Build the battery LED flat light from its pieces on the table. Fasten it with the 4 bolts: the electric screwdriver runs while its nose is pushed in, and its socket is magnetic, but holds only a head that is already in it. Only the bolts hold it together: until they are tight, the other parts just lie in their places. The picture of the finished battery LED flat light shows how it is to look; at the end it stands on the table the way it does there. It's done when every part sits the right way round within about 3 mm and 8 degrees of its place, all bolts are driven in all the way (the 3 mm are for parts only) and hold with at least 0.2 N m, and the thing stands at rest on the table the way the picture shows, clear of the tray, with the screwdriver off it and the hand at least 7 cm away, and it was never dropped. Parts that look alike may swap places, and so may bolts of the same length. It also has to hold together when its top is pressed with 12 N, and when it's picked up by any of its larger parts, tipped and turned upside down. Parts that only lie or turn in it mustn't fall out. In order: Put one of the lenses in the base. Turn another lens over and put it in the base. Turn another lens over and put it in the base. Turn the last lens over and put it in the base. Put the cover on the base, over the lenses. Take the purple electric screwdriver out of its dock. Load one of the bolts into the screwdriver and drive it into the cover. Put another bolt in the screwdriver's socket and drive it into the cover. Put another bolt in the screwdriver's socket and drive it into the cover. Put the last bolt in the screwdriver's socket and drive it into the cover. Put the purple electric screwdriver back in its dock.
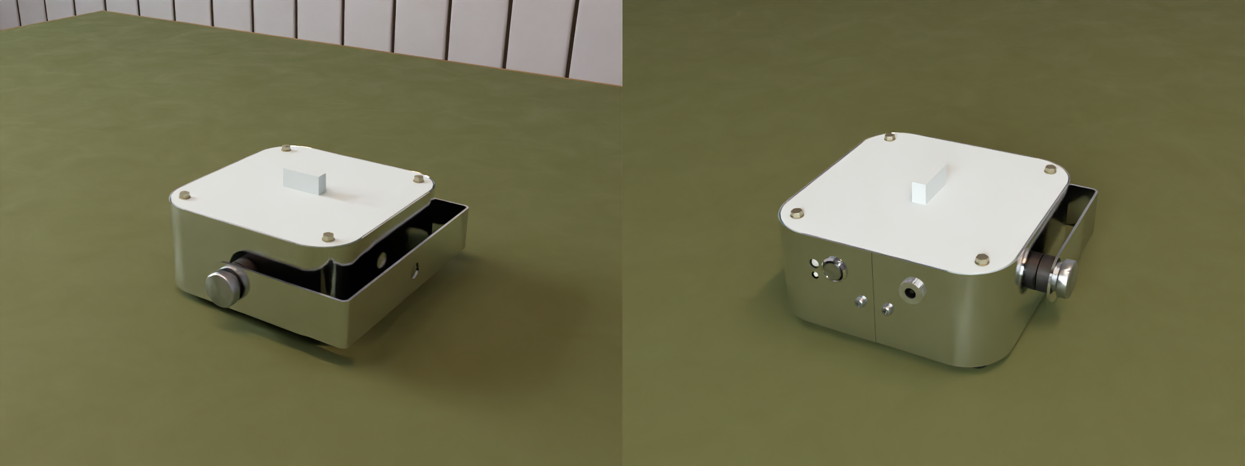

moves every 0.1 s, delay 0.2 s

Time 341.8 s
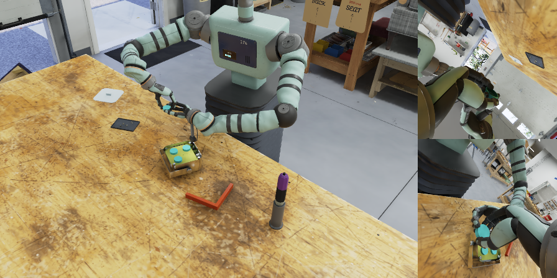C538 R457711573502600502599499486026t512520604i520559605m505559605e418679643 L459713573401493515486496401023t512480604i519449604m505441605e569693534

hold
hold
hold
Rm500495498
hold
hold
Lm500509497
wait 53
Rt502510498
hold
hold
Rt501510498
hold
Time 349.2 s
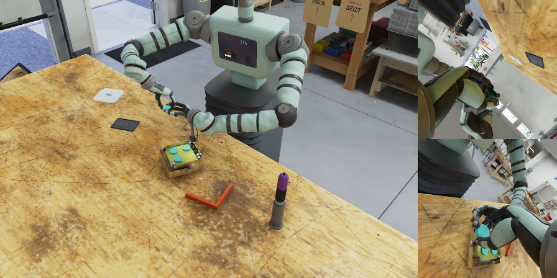C538 R457711573502600502599499486026t513520604i520559605m505559605e418679643 L459713573401493515486496401023t512480604i519449604m505441605e569693534

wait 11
Lt500493499m500507498
Lt500498500m500502499
Lt500501500i500499500m500499500
Lt500501500i500498500m500499500
Lt500502500i500497500m500498500
Lt500502500i500497500m500498500
Lt500505500i500492501m500494500
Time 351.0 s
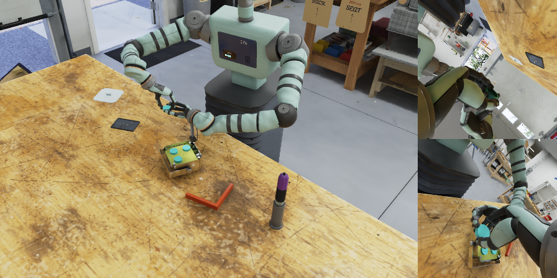C538 R456711573502600502599499486026t513520604i520559605m505559605e418679643 L459713573401493515486496401026t512482605i519447604m505439605e569693534

Lt501509500i500486501m500491500
Li501487501m500493500
Lt501505500
Lm501499500
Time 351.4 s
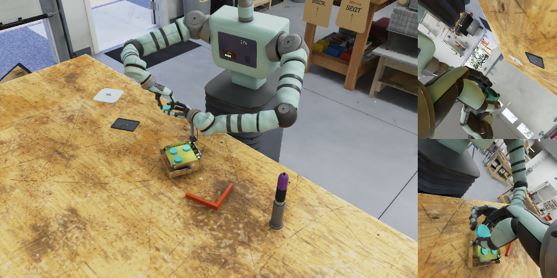C538 R456711573502600502599499486026t513520604i520559605m505559605e418679643 L459713573401493515486496401041t512488605i519437605m505432606e569693534

Rm500496499 Li500498500
hold
hold
hold
L504499500
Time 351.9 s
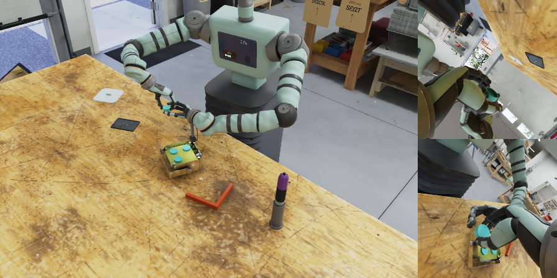C538 R456711573502600502599499486026t513520604i520559605m505559605e418679643 L459713573401493515486496401048t513492605i520431605m506430605e569693534

L509499499
L515499498
L520499498
L525500498
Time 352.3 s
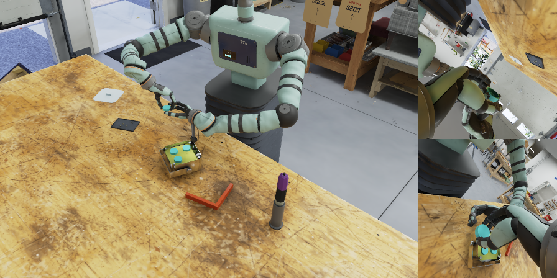C538 R456711573502600502599499486026t513520604i520559605m505559605e418679643 L460713572401494515486496401049t513492605i520431605m506430605e570693533

L528500497500500500500t500503500i500497500m500497500
L528501493500498500500
L527501488500495500500i500497500
R502499500500501500500 L525500482500491501500t500507500i500493500m500493500
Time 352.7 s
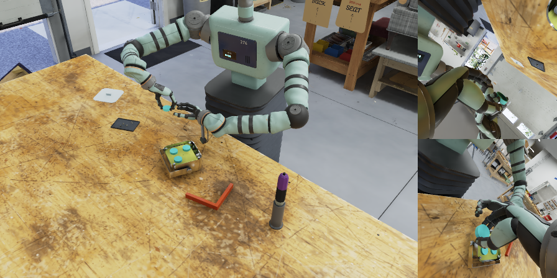C538 R457711573502600502599499486026t513520604i520559605m505559605e418679643 L470713571401494514486496401050t513492605i520430605m506430605e580693532

R503501498500503500500 L523500478501488501500t500503500i500497500m500497500
R506502495500507500500 L523500476501487501500t500507500i500493500m500493500e531501505
R508503493500511500500 L524500476501487501500t500503500i500497500m500497500
R508505491500513500500 L526501475501485500500t500508500i500492500m500492500
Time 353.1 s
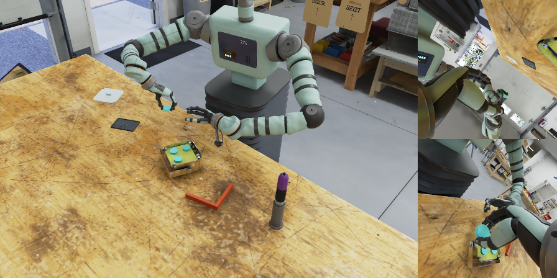C538 R457711572502600502599499484026t513520604i520559605m505559605e418679643 L481714562400494501499497400061t513498605i520424605m506424606e595693533

R508506489500515500500 L527501474501482501500t500503500i500497500m500496500
R509505489499516501500 L528501471501479501500t500507499i500495500m500492500
R509504490499516500500 L529501469501476501500t500506499i500494499m500493500
R508504492499515500500 L529501468501474501500
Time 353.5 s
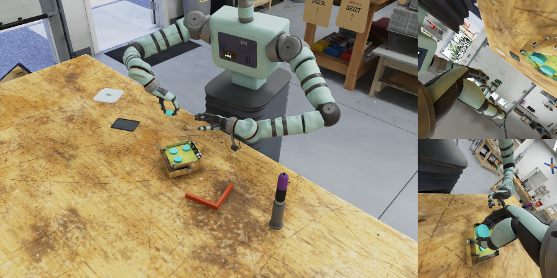C538 R460714568502600502594499466026t513520604i520559605m505559605e419682643 L492715550403493478522498403075t512505605i520417606m506417606e610694537

R507504492499515500500 L529502466502473502500
R506503493500515500500 L529503465502472502500
R506503493500515500500 L530504465501472501500
R506503493499514501500 L531503465501472501500
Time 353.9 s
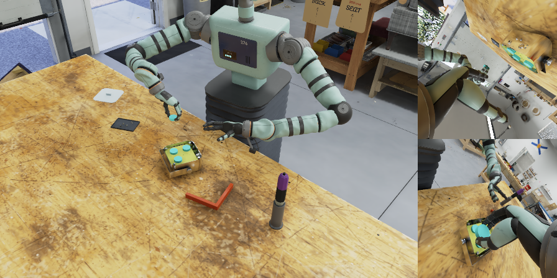C538 R464716563502600501583499444026t513520604i520559605m505559605e419684643 L504716533418494444556501417081t513510603i520411604m506411606e625701549

R505503494499513501500 L531501465501472501500
R505503494500513500500 L529500464501472501500
R506503494500513500500 L527500464502471502500
R506503494499513500500 L528502464502471502500
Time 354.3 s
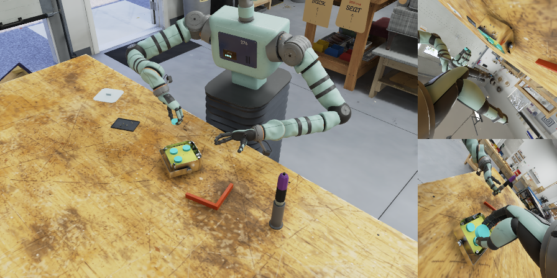C538 R467718560501600500569500428026t513520604i520559605m505559605e420684642 L518718516446495416584502446081t512510603i520411604m506410606e630713566

R505503494499513500500 L529502463501472501500
R505502494500512500500 L528500463501474501500
R505502494500512500500 L526498464501475501500
R506502494500512500500 L526499464501477501500
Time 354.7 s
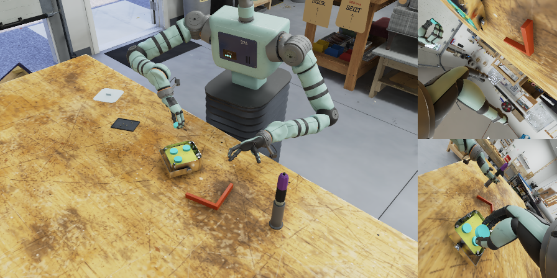C538 R469720556502600500553499415026t513520604i520559605m505559605e421685640 L531719498485496401599504485081t512510603i520411604m506410606e622725578

R505502494500512501500 L527501464502479501500
R505502494500512501500 L525501468501482501500
R506503494500512500500 L521501474501485501500
R506503494499512500500 L514501482501490501500
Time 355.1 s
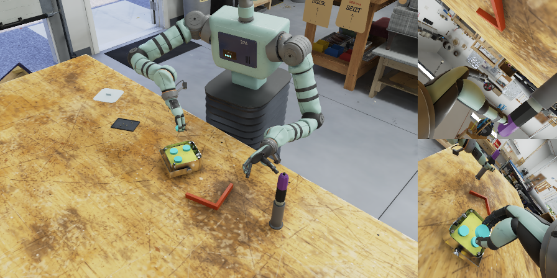C538 R471722553501600500537500407026t513520604i520559605m505559605e423686637 L544719481518498402598505518081t512510603i520411604m506410606e609732581

R506502494499512501500t500510498 L508500490500494500500
R507502494500513501500i500494499 L503499496500497500500
R507502494500513500500
R506502493500513500500t501510498
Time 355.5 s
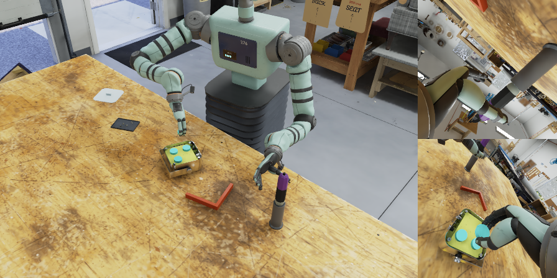C538 R474724550501600500519500402026t513520604i520559605m505559605e425688633 L552721472533499406594505533081t512510603i520411604m506410606e602733580

R506503493500513500500
R506504493500513500500
R507504493500513501500
R507504493500513501500
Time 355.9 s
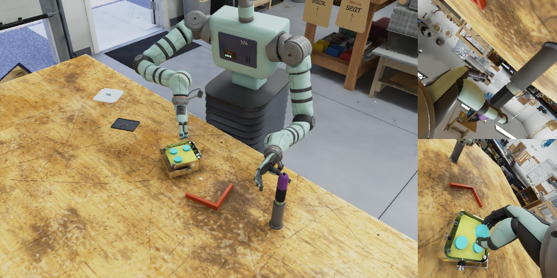C538 R476725546501600500499500400026t512520604i521558605m505559605e430690628 L552720471534500406594505534081t512510603i520411604m506410606e601733579

R508504492499514500500
R508505490499514500500t502510498
R508506490500514501500
R508508492500512501500
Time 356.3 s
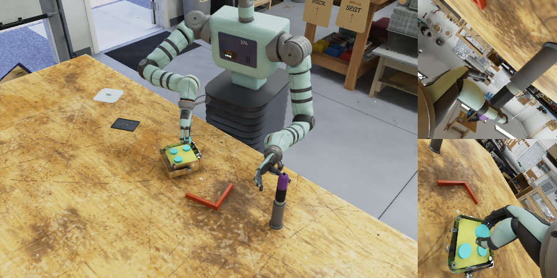C538 R480728542501600500478500402026t512520604i521558605m505559605e436693622 L552720471534500406594505534081t512510603i520411604m506410606e601733579

R507510494500510500500
R504512496500507500500i498494498
R502514498499504500500
R501514500
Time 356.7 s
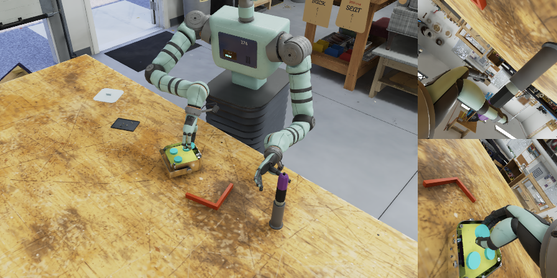C538 R483732538501600501460501408026t513520604i521558605m505559605e443695616 L552721471534500406594505534081t512510603i520411604m506410606e601733579

R500512502
R500508502500500500500
R500505502
hold
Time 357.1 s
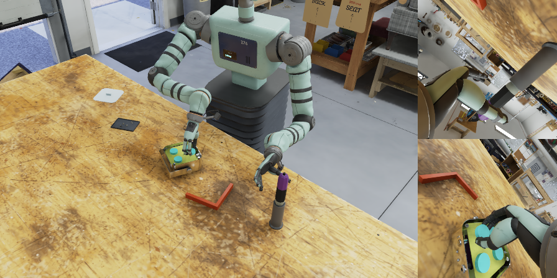C538 R483739537501600500457500410026t513520604i520558605m505558605e446698616 L552721471534500406594505534081t512510603i520411604m506410606e601733579

R500499502
hold
hold
hold
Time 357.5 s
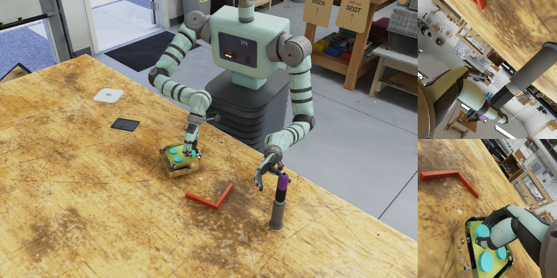C538 R483740537501600500457501410026t513520604i520558605m505558605e446699616 L552721471534500406594505534081t512510603i520411604m506410606e601733579

hold
hold
Rt500510498
hold
Ri500494499
Rt501510498
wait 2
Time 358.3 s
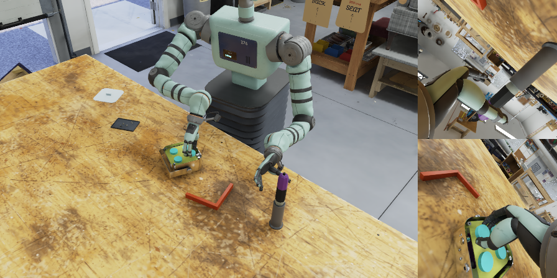C538 R483740537501600500457501410026t512520604i520558605m505559605e446699617 L552721471534500406594505534081t512510603i520411604m506410606e601733579

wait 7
Rt502510498
hold
hold
Rt501510498
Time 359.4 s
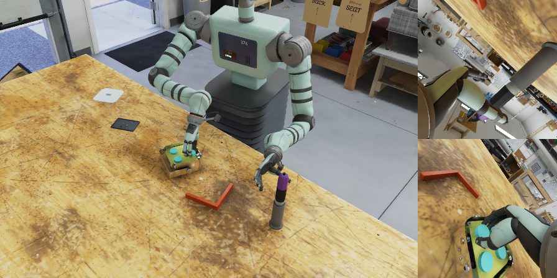C538 R483740537501600500457501410026t513520604i521558605m505558605e446699617 L552721471534500406594505534081t512510603i520411604m506410606e601733579

R500499501
R499501501
R499504501500500499500
R499505500
R499504499
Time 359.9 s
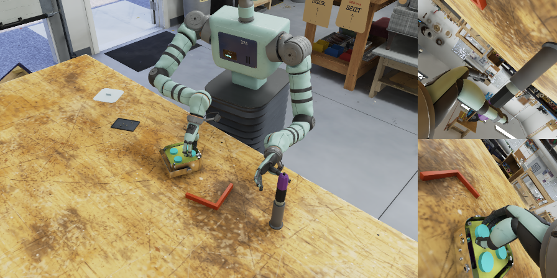C538 R483741537501600500457501410026t513520604i521558605m505558605e446699617 L552721471534500406594505534081t512510603i520411604m506410606e601733579

R499503500
R500502501
hold
R499500501
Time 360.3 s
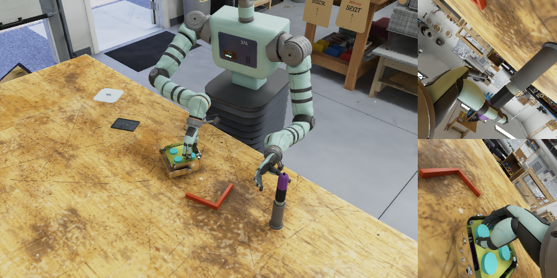C538 R483743536501600501457501410026t513520604i521558605m505558605e446700617 L552721471534500406594505534081t512510603i520411604m506410606e601733579

R499501501500496500500
R498500501500492500500
R498501501500491500500
R498501502500491500500
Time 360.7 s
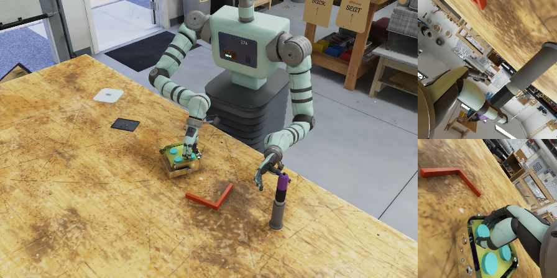C538 R483744536502600501459501409026t513520604i521558605m505558605e446700617 L552720472534500406594505534081t512510603i520411604m506410606e601733579

R498501502500491500500t499510498
R499501502500492500500i498493498
R499501502500498500500t497510498
R499501502500504500500
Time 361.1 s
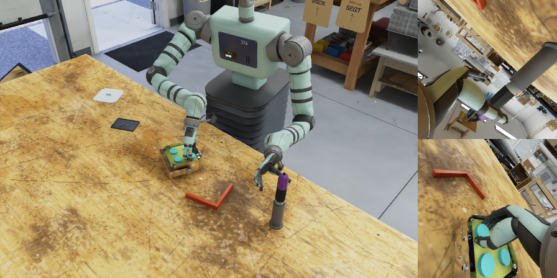C538 R483744536502600501472502404026t515520604i521559605m505558605e443698618 L552721471534500406594505534081t512510603i520411604m506410606e601733579

R499501502500508500500
R499501502499509500500
R500501501499508501500
R500501501500507501500
